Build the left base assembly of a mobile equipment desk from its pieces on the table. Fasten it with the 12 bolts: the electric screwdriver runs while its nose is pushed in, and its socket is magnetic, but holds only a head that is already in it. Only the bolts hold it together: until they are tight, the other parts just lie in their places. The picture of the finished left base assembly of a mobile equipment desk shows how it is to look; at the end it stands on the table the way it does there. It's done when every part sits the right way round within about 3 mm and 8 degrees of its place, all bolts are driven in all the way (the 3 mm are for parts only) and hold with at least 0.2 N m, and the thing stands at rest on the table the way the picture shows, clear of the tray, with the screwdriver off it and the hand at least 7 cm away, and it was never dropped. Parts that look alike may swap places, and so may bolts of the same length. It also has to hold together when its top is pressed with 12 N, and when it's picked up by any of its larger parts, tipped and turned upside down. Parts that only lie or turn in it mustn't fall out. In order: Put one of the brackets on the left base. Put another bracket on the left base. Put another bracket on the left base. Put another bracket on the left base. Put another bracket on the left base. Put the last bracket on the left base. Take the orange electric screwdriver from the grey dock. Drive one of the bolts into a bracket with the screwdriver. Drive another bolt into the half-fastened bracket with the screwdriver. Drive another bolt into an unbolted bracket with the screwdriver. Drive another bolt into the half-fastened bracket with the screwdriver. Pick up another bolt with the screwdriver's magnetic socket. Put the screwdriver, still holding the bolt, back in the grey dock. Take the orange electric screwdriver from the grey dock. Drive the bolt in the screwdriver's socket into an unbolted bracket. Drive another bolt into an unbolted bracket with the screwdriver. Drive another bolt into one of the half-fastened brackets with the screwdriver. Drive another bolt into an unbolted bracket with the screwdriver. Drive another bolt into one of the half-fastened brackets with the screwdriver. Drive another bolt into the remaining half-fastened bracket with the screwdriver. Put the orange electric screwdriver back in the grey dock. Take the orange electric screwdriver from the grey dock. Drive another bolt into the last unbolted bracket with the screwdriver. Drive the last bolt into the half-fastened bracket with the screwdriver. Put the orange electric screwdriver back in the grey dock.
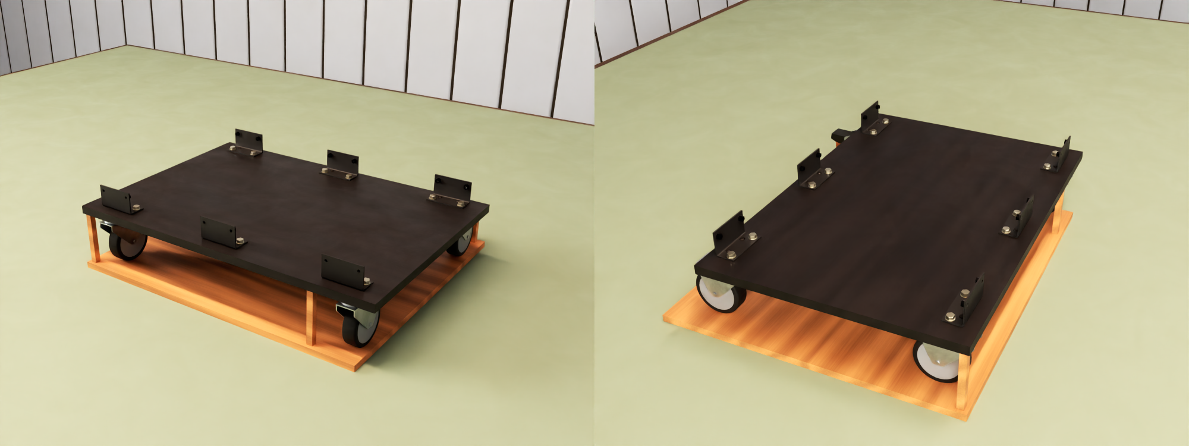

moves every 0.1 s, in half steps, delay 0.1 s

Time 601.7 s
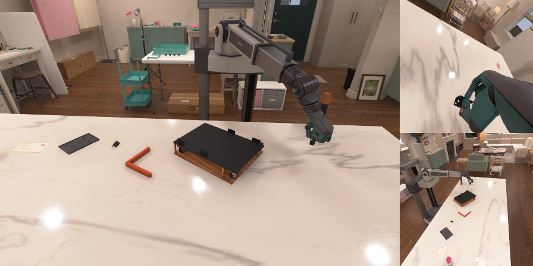C531 R612620429486599506572514433000t518540604i520552602m506533573r492529565l483531558e588562465

R419488475504538507500
R420486473504538507500
R418488472504538507500
R420492473505536505500
R418494474505536505500
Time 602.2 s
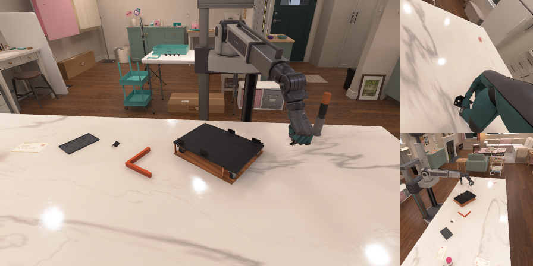C531 R590617423485598515543520412000t518540604i520552602m506533573r492529565l483531558e576558462

R416490474505538505500
R418490474505538505500
R416492474507538505500
R418494474507538505500
R427498476507536505500
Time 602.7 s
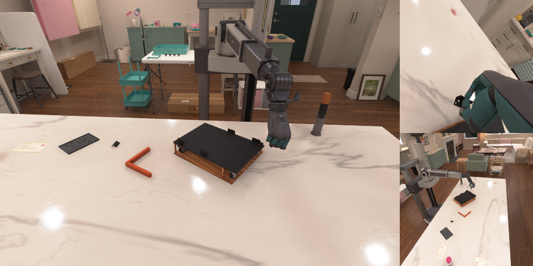C531 R567615416490596525509526404000t518540604i520552602m506533573r492529565l483531558e563556454

R429498477507536503500
R430496479507538503500
R430496481507538503500
R432496481506538501500
R436498480506536501500
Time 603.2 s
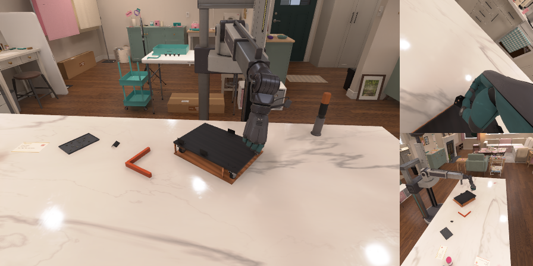C531 R548614411499594534475532409000t518540604i520552602m506533573r492529565l483531558e551554445

R442498480506536501500
R444498480506538501500
R448498481506538499500
R457500483506532499500
R469502489504526499500
